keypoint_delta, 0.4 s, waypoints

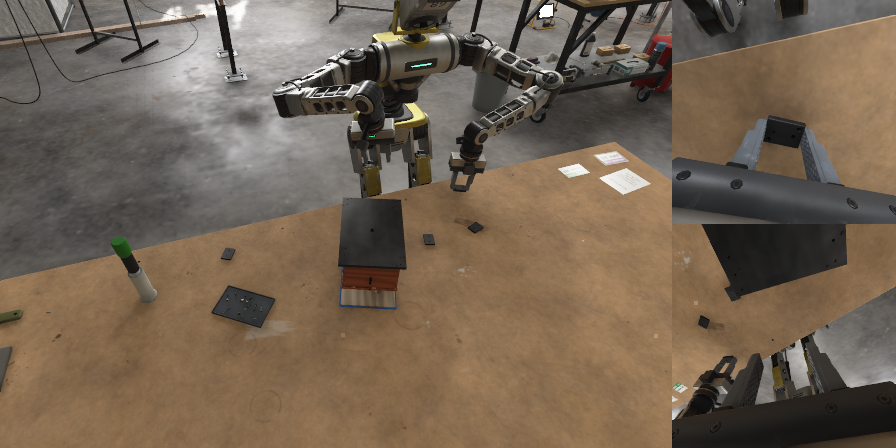R 117 677 943, 19 97 17, -98 17 12, 52. L 437 911 1104, -4 100 -4, 100 4 -9, 42. Base. Camera 960, 0 71 71, 100 0 0

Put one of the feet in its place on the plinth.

R524514448568422563585455591 L497468495443501484473478439 B500500500
